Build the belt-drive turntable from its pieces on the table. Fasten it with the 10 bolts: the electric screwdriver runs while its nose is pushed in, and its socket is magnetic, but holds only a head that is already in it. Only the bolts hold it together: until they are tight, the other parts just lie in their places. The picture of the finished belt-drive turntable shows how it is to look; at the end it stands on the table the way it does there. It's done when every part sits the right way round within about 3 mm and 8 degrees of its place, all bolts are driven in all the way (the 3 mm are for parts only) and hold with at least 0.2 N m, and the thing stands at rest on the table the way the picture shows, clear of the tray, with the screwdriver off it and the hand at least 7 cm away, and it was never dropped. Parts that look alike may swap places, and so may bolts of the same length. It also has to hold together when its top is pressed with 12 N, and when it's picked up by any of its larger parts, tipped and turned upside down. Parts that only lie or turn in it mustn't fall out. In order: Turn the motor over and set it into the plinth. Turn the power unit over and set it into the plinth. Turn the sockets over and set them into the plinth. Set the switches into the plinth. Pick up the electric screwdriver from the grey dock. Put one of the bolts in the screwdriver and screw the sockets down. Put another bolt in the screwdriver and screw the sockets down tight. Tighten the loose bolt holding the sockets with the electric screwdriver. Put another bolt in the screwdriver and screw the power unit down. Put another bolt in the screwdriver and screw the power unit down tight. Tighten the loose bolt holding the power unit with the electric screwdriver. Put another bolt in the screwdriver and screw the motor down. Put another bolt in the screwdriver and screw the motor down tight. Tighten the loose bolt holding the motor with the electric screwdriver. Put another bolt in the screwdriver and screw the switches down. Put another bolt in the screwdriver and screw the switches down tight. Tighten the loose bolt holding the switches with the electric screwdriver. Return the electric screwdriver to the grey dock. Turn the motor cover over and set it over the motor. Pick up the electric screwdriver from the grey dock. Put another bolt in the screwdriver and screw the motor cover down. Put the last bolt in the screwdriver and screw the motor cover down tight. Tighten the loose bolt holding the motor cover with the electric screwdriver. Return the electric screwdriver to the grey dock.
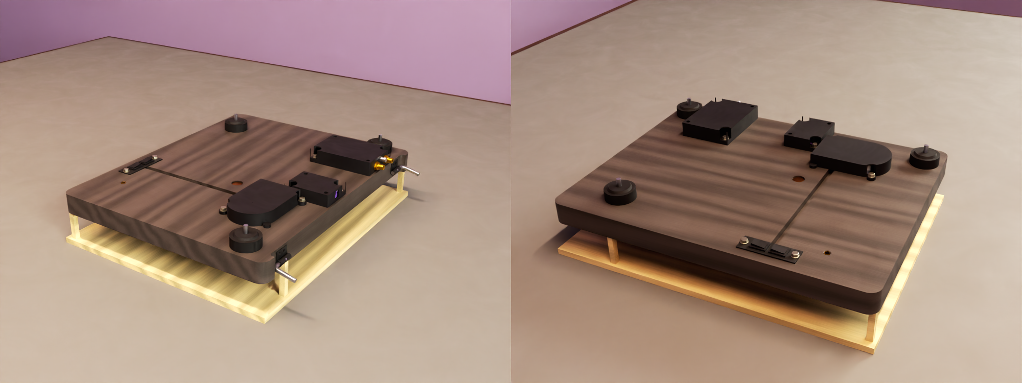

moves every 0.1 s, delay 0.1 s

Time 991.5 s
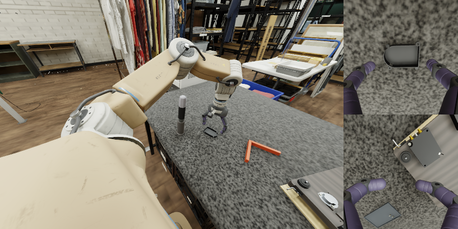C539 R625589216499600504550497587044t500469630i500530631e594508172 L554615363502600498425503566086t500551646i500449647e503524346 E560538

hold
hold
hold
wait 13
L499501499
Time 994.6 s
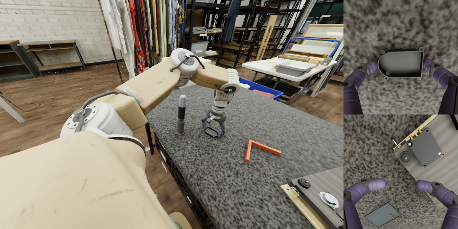C539 R625589216499600504550497587044t500469630i500530631e593508172 L554622362501600498426502567075t500545646i500453647e504531347 E560538

Li500505500
Lt500504500i500505500
Lt500498500i500503500
Lt500493500i500507500
Lt500489500i500511499
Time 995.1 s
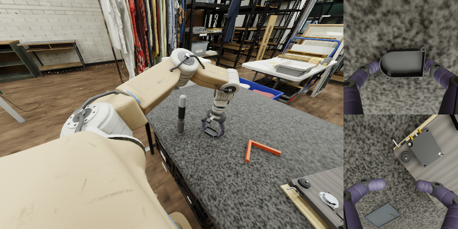C539 R625589216499600504550497587044t500469630i500530631e593508172 L554622362501600498426502567073t500547646i500457647e504531347 E560538

Lt500491500i500512499
Lt500491500i500514499
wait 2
Lt500491499
L499498499t500490499i500515498
L499496499t500484498i500523496
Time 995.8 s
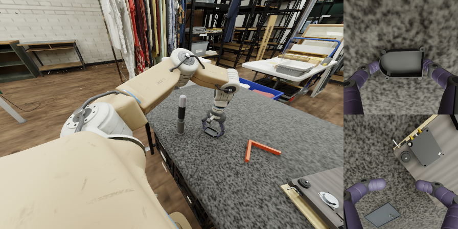C539 R625589216499600504550497587044t500469630i500530631e593508172 L554622362501600498426502567070t500544646i500458647e504531347 E560538

L498494499t500483498i500526496
L498488499t500482497i500526495
L499480499
L499471499
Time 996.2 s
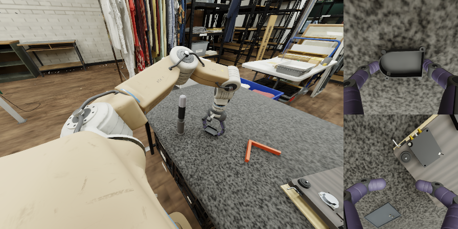C539 R625589216499600504550497587044t500469630i500530631e593508172 L554618363502600498426502567068t500543646i500458647e503529347 E560538

L499466498t500483498i500525496
L499470498
L499478499
L498489499
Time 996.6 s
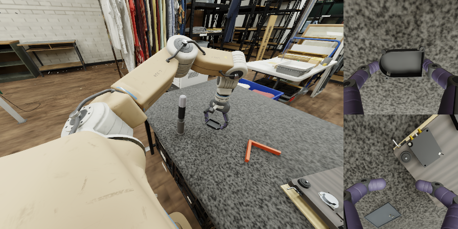C539 R625589216499600504550497587044t500469630i500530631e593508173 L554606362502600498426503567069t500543646i500458647e502522346 E560538

hold
hold
L499499499
hold
hold
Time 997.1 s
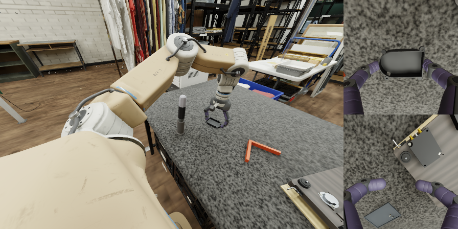C539 R625589216499600504550497587044t500469630i500530631e593508172 L554604362502600498426503567069t500543646i500458647e502521345 E560538

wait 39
Rt500499501i500502501
Rt500491509i500510509
Rt500478515i500525516
Rt500468514i500536514
Rt500470506i500531506
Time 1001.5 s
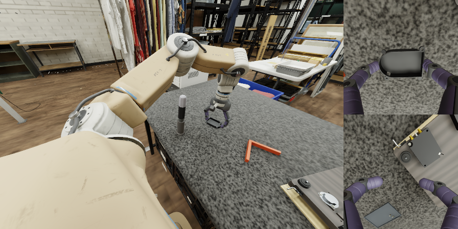C539 R625589216499600504550497587067t500459640i500542641e593508172 L554604362501600498426502567069t500543646i500458647e502521345 E560538

Rt500480500i500518500
Rt500489499i500507499
hold
hold
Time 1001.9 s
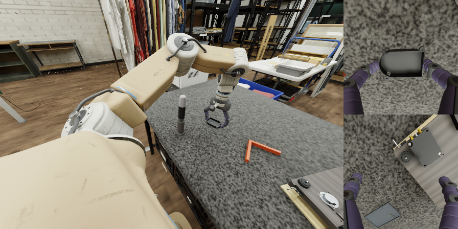C539 R625589216499600504550497587126t500426646i500574646e593508172 L554604362501600498426502567069t500543646i500458647e502521345 E560538

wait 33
E498499
E481497
E453494
E418489
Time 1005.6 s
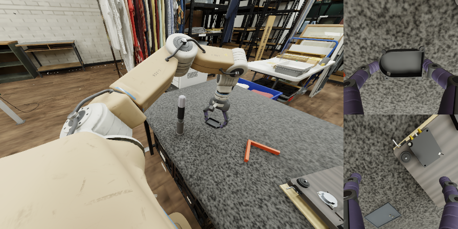C538 R625589218499600504548497588126t500425646i500574646e594508174 L552605363502600498425502566069t500543646i500458647e500521345 E559538

E388485
E368483
E360482
E366483
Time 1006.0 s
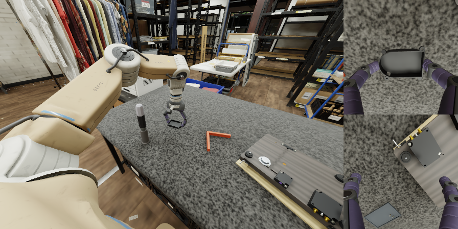C535 R618590272498600503508497600126t500425646i500574646e608509219 L492606374502600499404502529069t500543646i500458647e452522337 E534535

E386485
E418489
E453494
hold
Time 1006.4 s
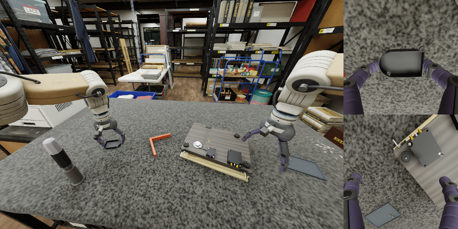C532 R580591327496600502457497590126t500425646i500574646e598510277 L419607352503600500403502477069t500543646i500458647e404524300 E504531

hold
hold
hold
hold
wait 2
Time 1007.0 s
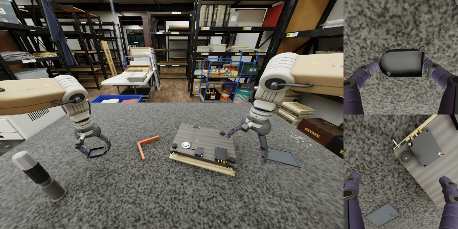C531 R572591333496600501450497587126t500425646i500574646e594511284 L410607346503600500405502470069t500543646i500458647e399524293 E500531

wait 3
R499498498501499500500t500507500i500492500 L501498498
R497497498503497502500t500513500i500488500 L504497497502503500500
R494495497506494504500i500488500 L508495496504506500500
R490492495509490506500t500508499i500489500 L513491493506509500500
R486490495513487508500t500506500i500489500 L518488492508513500500
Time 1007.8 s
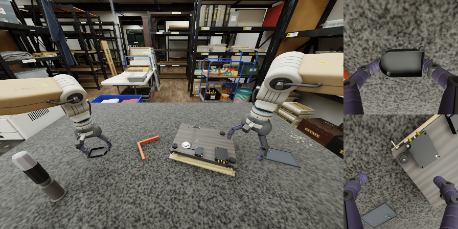C531 R571591333494600506446492584109t500437647i500562647e598510282 L412607346502600503403503474069t500543646i500458647e397523291 E500531

R483489494515485510500t500506500i500489500 L523485491510517500500
R481488494516482512500t500506500i500489500 L528482490512520500500
R481486495516482513500t500507500i500488500 L531480488514523499500
R481487495515482514500t500507500i500490500 L532480488514524499500
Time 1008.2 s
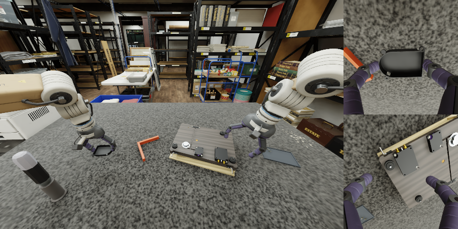C531 R563587332477594524432467565088t500445646i500549647e611513273 L422600343505598518400505499068t500543646i500458647e390519286 E500531

R481488495514482516500t500508500i500495500 L532479489514525497500
R481488495513482517500t500508500i500497500e523520484 L532479489514525495500
R481488496512482517500t500508500i500498500 L532480489513525493500
R481489496511482518500t500499500i500493500 L532480489513525492500
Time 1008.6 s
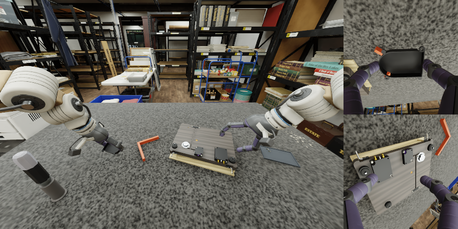C531 R554582331449580533428440535069t500454646i500541647e623521265 L437592339518592535407504537068t500543646i500458647e383517280 E500531

R482489496510482519500t500512498i500477495 L531481489512524491500
R482489497508482519500t500523495i500464489 L531480490511524490500e486508490
R481489497507481520500t500502500i500507501 L531480490510525489500
R480488497506482521500i500520504 L529481491508524489500
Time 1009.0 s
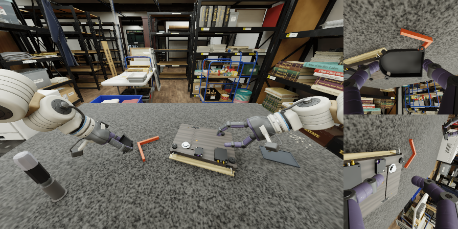C531 R544577330422557526442419506033t500469645i500519642e628530262 L453583334544581540428505569068t500543646i500458647e376520275 E500531

R480488497504482521500 L529481491507523488500
R480489497503481521500 L530481492507523487500
R480490498502482522500 L530482493506524486500
R480490498500482522500 L531482493505524485500
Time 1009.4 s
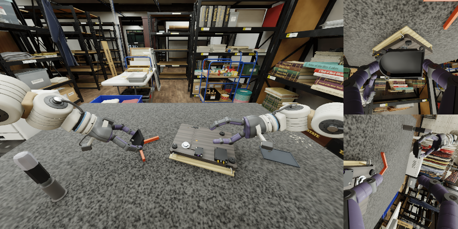C531 R535571329405530505470405487060t500461646i500537646e626538269 L467574330568567528457505590068t500543646i500458647e373525275 E500531

R479490497498482521500 L531481492503524485500
R478490497497482521500 L531480492502525485500
R477490497496482520500 L532481492500525484500e523510524
R477491496496484518500 L532482493499524485500
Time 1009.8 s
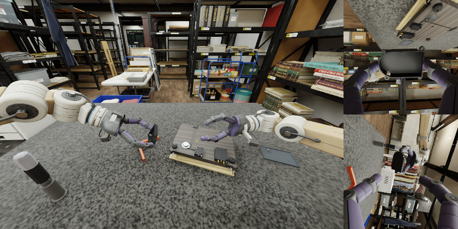C531 R525566328402498478505401485061t500461646i500539646e615552281 L482565325587549502495505600068t500543646i500458647e377530281 E500531

R476492492497490513500 L529483493499522486500
R476493490499495507500 L526485493499518488500
R481495491 L519489494499513491500
R487497493 L512492496500509494500
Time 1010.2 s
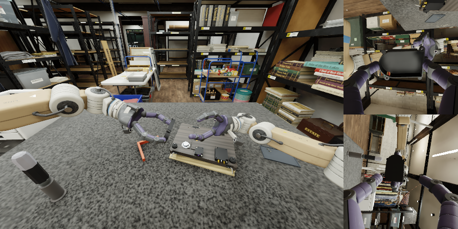C531 R515561324409480463525404490061t500461646i500539646e604562287 L495557321591531471529504596068t500543646i500458647e390533291 E500531

R493498496 L506496497
R497498498 L502498498
hold
hold
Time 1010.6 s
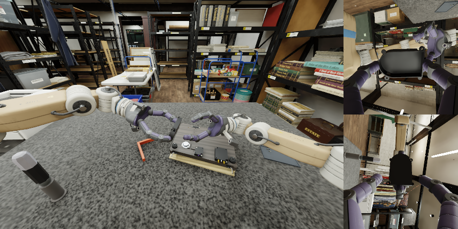C531 R512560323410479463526404491061t500461646i500539646e603562288 L498555320589526464537503593068t500543646i500458647e394535293 E500531

hold
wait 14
R498498498
R496498497
R493497496
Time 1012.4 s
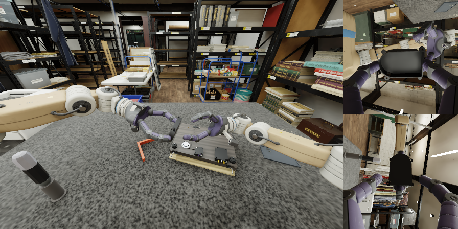C531 R511560323410479463526404491061t500461646i500539646e603562288 L498555320590526464536503593068t500543646i500458647e394535293 E500531

R491497495500501501500
R490497495
R491497495
R493497496500501500500
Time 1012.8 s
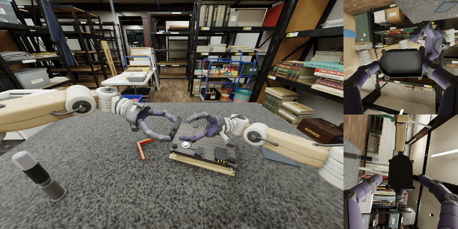C531 R508560322409478464527404490061t500461646i500539646e602563288 L498555320590526464536503593068t500543646i500458647e394535293 E500531

R496497496
R498498497
hold
hold
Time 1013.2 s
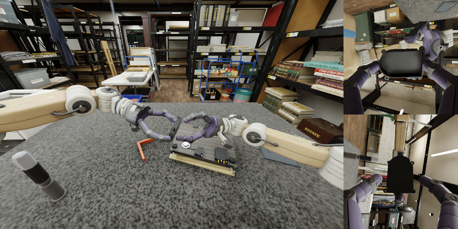C531 R506559321409478464527404490061t500461646i500539646e602563288 L498555320590526464536503593068t500543646i500458647e394535293 E500531

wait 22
R497498498
R492497496
R489496494
R489496494
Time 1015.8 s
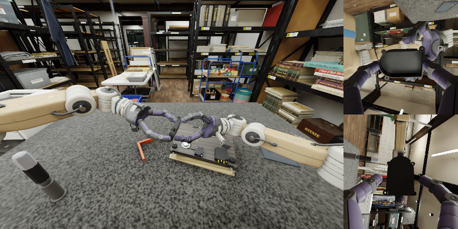C531 R504559320409478464527404490061t500461646i500539646e602562289 L498555320590526464536503593068t500543646i500458647e394535293 E500531

R492497495
R496498497
hold
hold
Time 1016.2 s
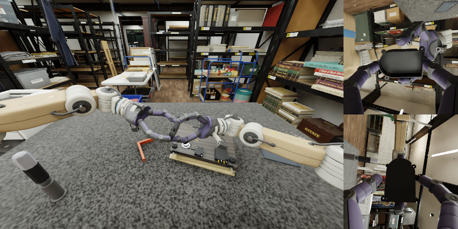C531 R501558319409478464527404490061t500461646i500539646e601562289 L498555320590526464536503593068t500543646i500458647e394535293 E500531

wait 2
Rt500505500i500495500
hold
Rt500505500i500495500
Rt500505500i500495500
Rt500505500i500495500
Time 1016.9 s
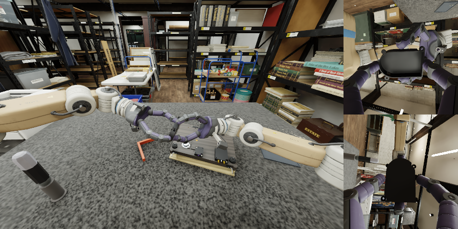C531 R501558319409478464527404490051t500466646i500534647e601562289 L498555320590526464536503593068t500543646i500458647e394535293 E500531

Rt500502500i500495500
Ri500499500
Rt500505499i500494499
Rt500509498i500489498
Rt500509498i500488497 Li500526496
Rt500509498i500488497
Rt500509498
hold
hold
hold
hold
hold
hold
hold
hold
hold
hold
hold
hold
hold
hold
hold
hold
hold
hold
Rt500510498i500488497
Rt500515496i500481495
Rt500517495i500477493
Rt500517495
Ri500476493
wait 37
Lt500488499i500518498
Lt500496500i500505500
Lt500501500i500499500
Lt500503500i500497500
Lt500505500i500495500
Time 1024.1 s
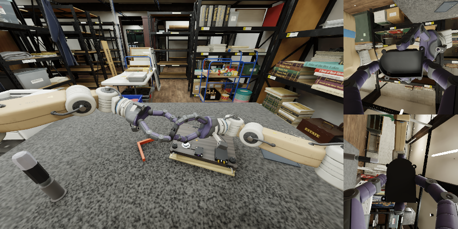C531 R501558319409478464527404490043t500470646i500530646e601562289 L498555320590526464536503593071t500545646i500457647e394535293 E500531

Lt500509500i500490500
Lt500507500i500493500
Lt500503500
hold
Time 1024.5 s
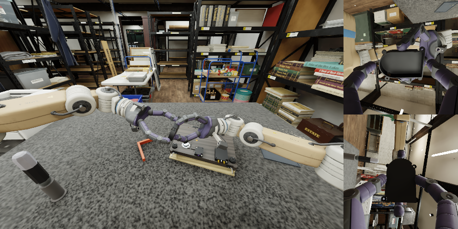C531 R501558319409478464527404490043t500470646i500530646e601562289 L498555320590526464536503593088t500553646i500449647e394535293 E500531

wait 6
Rt500516496
hold
L498498499
L494497501
L490496502
L486495503
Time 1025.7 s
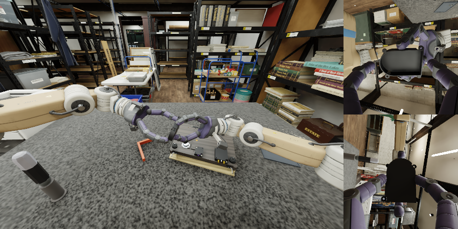C531 R501558319409478464527404490043t500470646i500530646e601562289 L496554321590526464536503593088t500553646i500448647e394535293 E500531

L480493506
L473490508
L473490508
L479493506
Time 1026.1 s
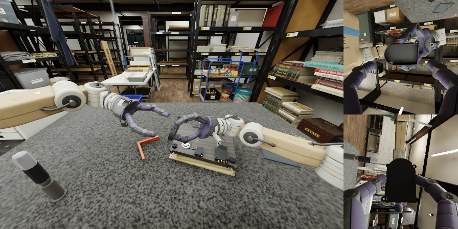C531 R501558319409478464527404490043t500470646i500530646e601562289 L487551324590526465536503593088t500553646i500448647e390534291 E500531

L489495503
L496497500
hold
hold
hold
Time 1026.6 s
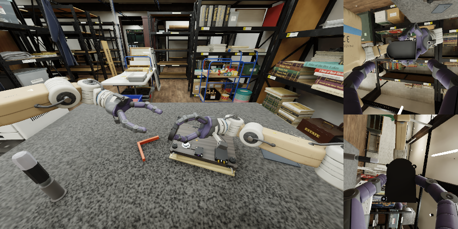C531 R501558319409478464527404490043t500470646i500530646e601562289 L482550326590526464536503593088t500553646i500448647e389533290 E500531

hold
hold
hold
hold
hold
hold
hold
hold
hold
hold
hold
hold
hold
hold
hold
hold
hold
hold
hold
hold
hold
hold
hold
hold
hold
hold
hold
hold
hold
Ri500476492
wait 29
R501499499
R501501502497502498500
R500504506492503495500e501496500
R500507510487505491500
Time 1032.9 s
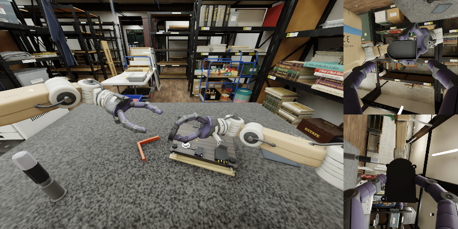C531 R501559320408479466525404492043t500470646i500530646e601562289 L482550326590526464536503593088t500553646i500448647e389533290 E500531

R500510513483507489500
R500512516479508487500
R500513519477509485500
R501514520476510485500
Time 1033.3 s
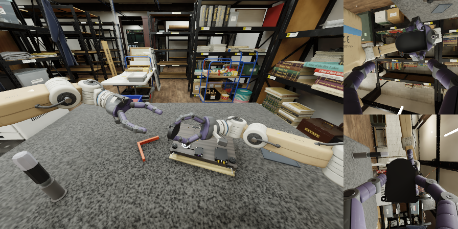C531 R501564326403486479511402515043t500470646i500530646e604560288 L482551326590526464536503593088t500553646i500448647e389533290 E500531

R502514518477510485500
R504514517477511485500
R505514517477512486500
R506514516478513487500
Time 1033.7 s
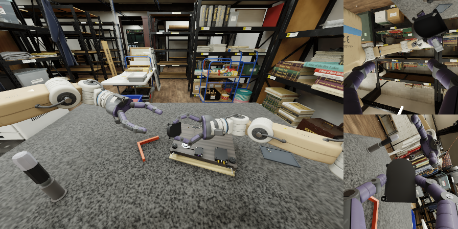C531 R502570334400501494496411545043t500470646i500530646e606557288 L482550326590526464536503593088t500553646i500448647e389533290 E500531

R507515515478513487500
R508515515478514486500
R509515515479515486500
R510516514479515487500
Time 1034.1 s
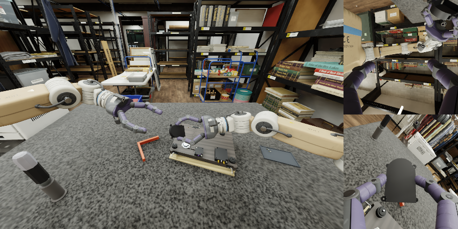C531 R505579343404524511493437578043t500470646i500530646e606553288 L482550326590526464536503593088t500553646i500448647e389533290 E500531

R511516513479516488500e493485505
R512515512480517487500
R513516511481518487500
R515517511481519487500
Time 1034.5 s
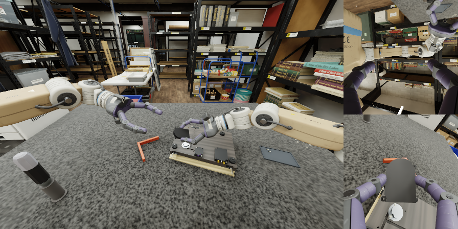C531 R510587350414546522505465594043t500470646i500530646e604548289 L482551326590526464536503593088t500553646i500448647e389533290 E500531

R515516511482519487500
R513516510483517488500
R511517507486514490500
R506518503492508494500
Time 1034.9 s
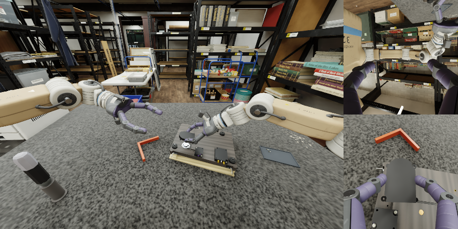C531 R516595355429565527525487596043t500470646i500530646e599543292 L482551326590526464536503593088t500553646i500448647e389533290 E500531

R502518500497503497500
R501514499
R500509499
R500504499
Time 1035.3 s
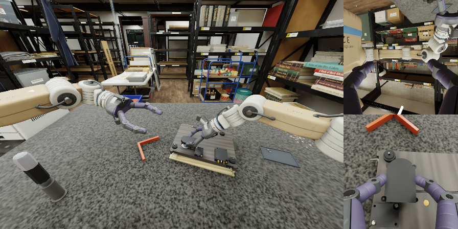C531 R519603357437573526535496594043t500470646i500530646e596545294 L482551326590526464536503593088t500553646i500448647e389533290 E500531

hold
hold
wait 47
R501500498
R501501499499500499500
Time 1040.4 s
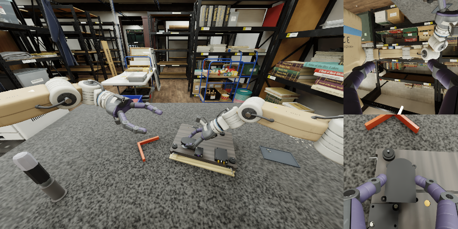C531 R519605357437573527535496594043t500470646i500530646e595546294 L482551326590526464536503593088t500553646i500448647e389533290 E500531

R501503500498500498500
R501505499
R501507498
R501507498
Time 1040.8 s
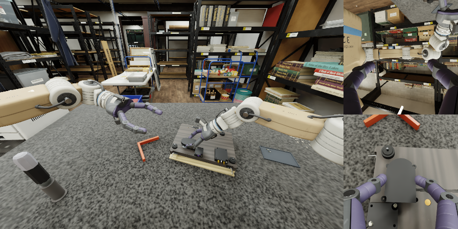C531 R519607357439575525534497594043t500470646i500530646e594546295 L482551326590526464536503593088t500553646i500448647e389533290 E500531

R500506499
R500505499
R500503498
hold
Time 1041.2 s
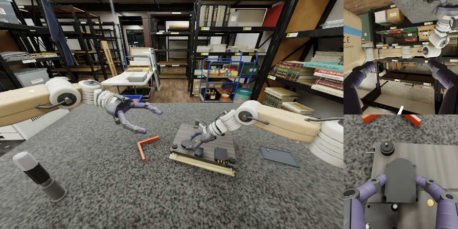C531 R519610357439575525534497594043t500470646i500530646e594548295 L482551326590526464536503593088t500553646i500448647e389533290 E500531

hold
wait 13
R500499499
R500500499
hold
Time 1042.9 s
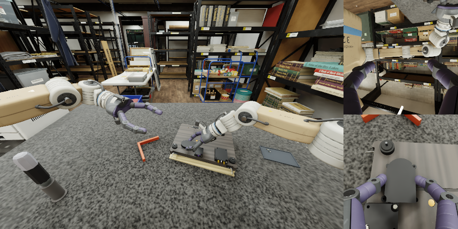C531 R519611357439575525534497594043t500470646i500530646e594548295 L482551326590526464536503593088t500553646i500448647e389533290 E500531

hold
Rt500515496i500479494
Rt500516495i500479494
hold
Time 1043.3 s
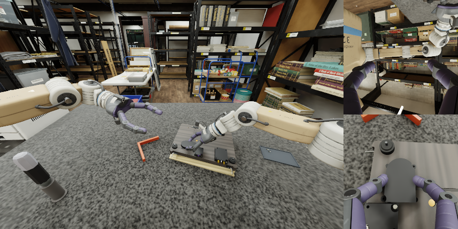C531 R519611357439575525534497594037t500472646i500526645e594548295 L482551326590526464536503593088t500553646i500448647e389533290 E500531

hold
Rt500515496
hold
R501499499i500478493
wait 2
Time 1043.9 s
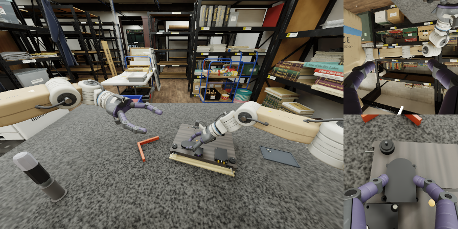C531 R519611357439575525534497594037t500473645i500527646e594548295 L482551326590526464536503593088t500553646i500448647e389533290 E500531

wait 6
R500500498
hold
hold
Rt500515495
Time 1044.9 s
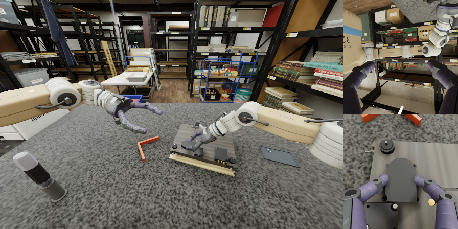C531 R519611357438575525534497594037t500473645i500527646e594548295 L482551326590526464536503593088t500553646i500448647e389533290 E500531

hold
hold
R500499499t500515496
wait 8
Rt500513496i500481494
Rt500505499i500492499
Rt500499500i500501500
Rt500497500i500503500
Rt500495500i500504500
Rt500489500i500509500
